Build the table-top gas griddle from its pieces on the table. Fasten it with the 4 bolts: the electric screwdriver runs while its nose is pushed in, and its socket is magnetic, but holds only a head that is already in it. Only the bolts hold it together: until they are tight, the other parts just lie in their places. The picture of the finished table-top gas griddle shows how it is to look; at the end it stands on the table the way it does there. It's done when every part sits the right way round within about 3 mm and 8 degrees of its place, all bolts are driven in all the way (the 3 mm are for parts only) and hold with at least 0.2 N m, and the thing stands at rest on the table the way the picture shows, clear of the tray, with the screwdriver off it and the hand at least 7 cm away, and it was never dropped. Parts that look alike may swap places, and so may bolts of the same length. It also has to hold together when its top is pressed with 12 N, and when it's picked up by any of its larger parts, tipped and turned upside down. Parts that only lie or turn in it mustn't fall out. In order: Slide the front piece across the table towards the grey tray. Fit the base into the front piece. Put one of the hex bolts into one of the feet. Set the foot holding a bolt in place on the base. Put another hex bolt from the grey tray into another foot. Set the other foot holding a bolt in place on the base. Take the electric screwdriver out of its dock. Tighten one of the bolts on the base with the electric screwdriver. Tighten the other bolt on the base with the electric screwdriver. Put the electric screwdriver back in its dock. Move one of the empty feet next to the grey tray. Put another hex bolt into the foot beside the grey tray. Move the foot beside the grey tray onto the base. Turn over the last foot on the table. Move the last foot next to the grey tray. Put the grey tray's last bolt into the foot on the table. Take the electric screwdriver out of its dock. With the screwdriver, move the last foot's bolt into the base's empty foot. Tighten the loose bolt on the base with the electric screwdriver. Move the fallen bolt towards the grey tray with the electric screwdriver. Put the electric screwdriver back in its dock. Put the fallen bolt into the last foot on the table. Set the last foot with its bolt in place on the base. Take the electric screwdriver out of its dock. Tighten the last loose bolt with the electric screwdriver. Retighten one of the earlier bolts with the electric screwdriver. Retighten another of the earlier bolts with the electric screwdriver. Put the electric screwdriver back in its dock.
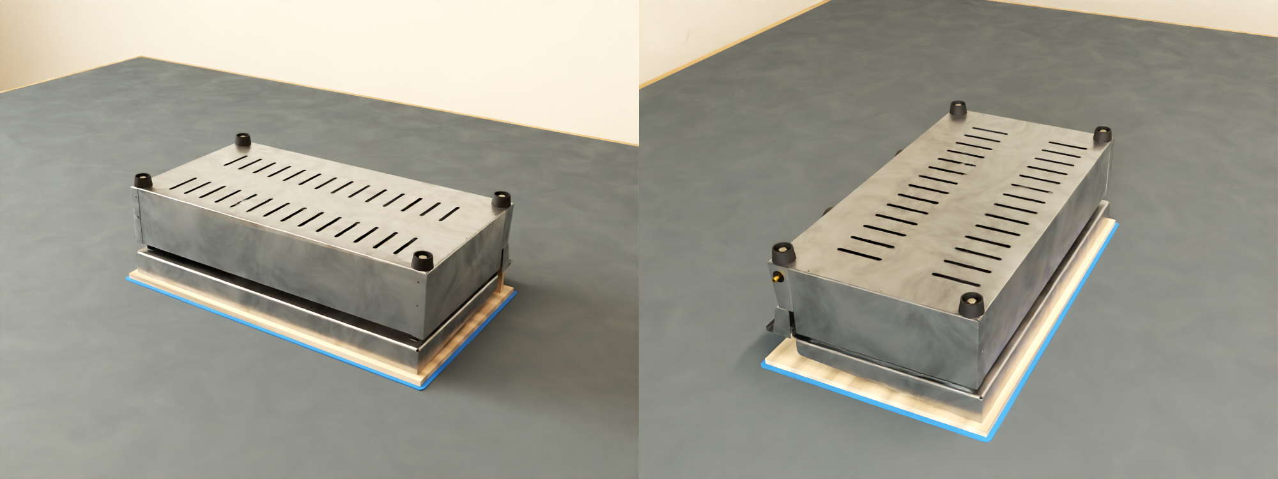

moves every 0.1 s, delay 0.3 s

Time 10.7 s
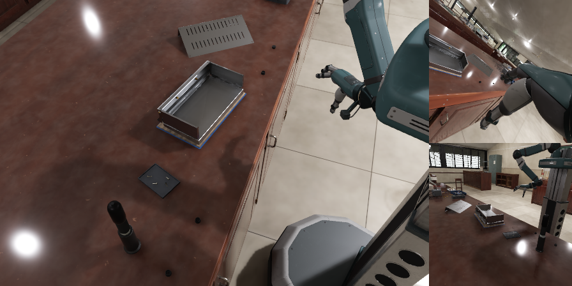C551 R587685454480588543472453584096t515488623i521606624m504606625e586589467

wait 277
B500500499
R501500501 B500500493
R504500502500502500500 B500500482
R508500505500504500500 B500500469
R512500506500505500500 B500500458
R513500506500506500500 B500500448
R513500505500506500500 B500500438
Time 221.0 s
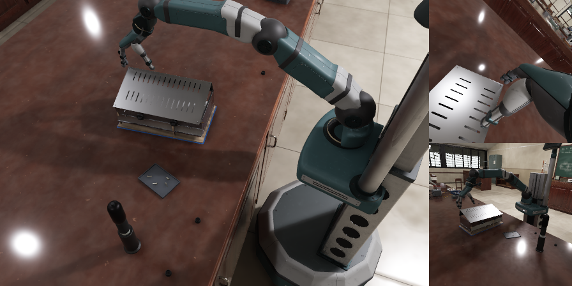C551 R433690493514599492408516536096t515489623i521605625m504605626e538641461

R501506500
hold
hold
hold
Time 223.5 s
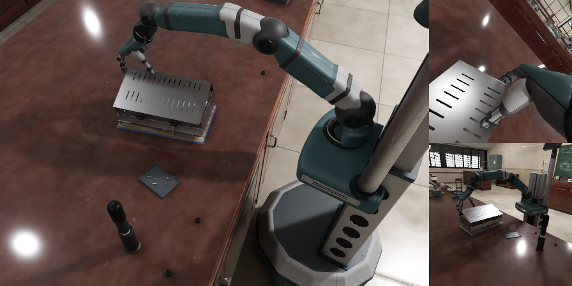C551 R433695493513599495406514532096t515488623i521602625m504606626e539639460

hold
R501500500
R501500500i500505498
R502500500
Ri500506498
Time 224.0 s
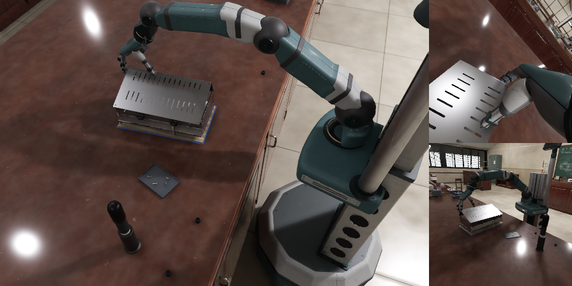C551 R434695492513599495406514532096t515488623i521602625m504606626e539639460

hold
hold
Ri500499500
hold
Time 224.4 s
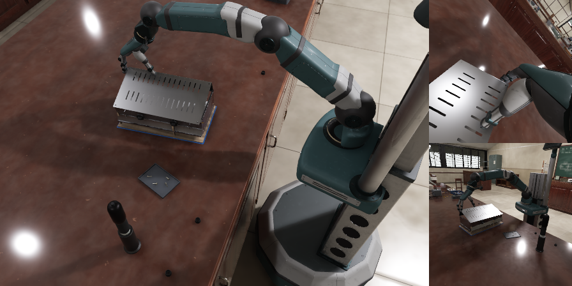C551 R434695492513599495406514532096t515488623i521607624m504606626e539638460

hold
hold
hold
hold
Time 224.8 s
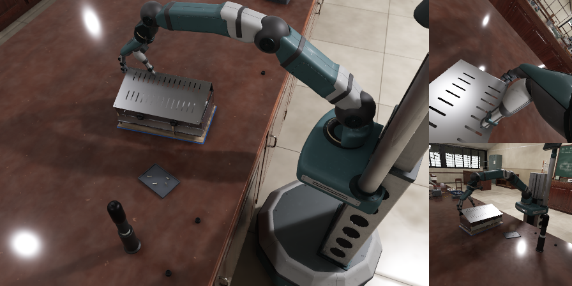C551 R434695492513599495406514532096t515488623i521606624m504606626e539638460

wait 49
R501500500
hold
hold
R501500500m500500499
hold
hold
R501500499m500499500
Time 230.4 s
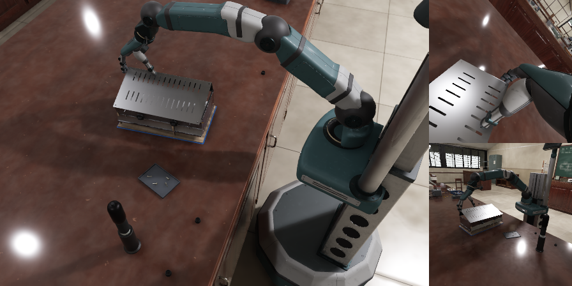C551 R434695492513599495406514532096t515488623i521606624m504607625e540638460

R502500499
hold
Rm500498501
Rm500497501
Rm500496501
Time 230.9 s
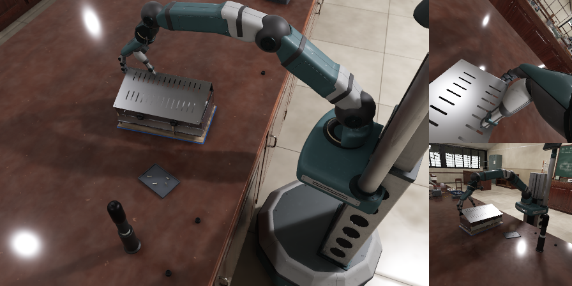C551 R435695492513599495406514532096t515488623i521606624m504608625e540637460

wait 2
Rm500496501
Ri500499500
hold
Ri500497500m500496500
Ri500496501
Ri500493502
Ri499490503
Ri499490503
hold
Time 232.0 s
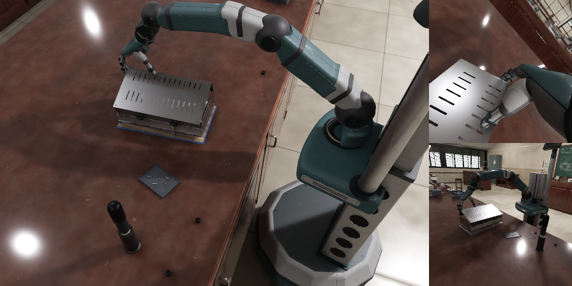C551 R435695492513599495406514532096t515488623i521603624m504606625e540637460

Rm501497501
Ri499494501
Rm500497501
hold
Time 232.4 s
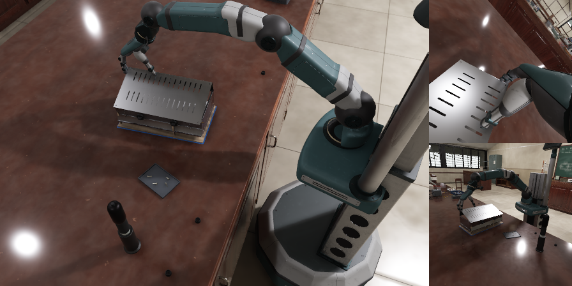C551 R435695492513599496406513532096t515488623i521597626m504606625e540637460

Ri500497501
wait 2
Ri499498500
Ri499499500m500498500
Ri499500500
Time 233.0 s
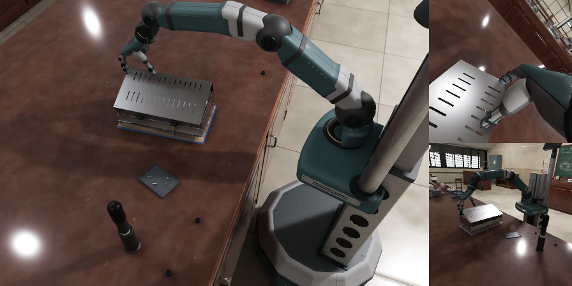C551 R435694492513599496406513532096t515488623i521595627m504606626e540637460

hold
Ri499500500
hold
Ri500501499
Rm500497500
Ri500502499
Ri499499501
Ri499498501
Ri499499500
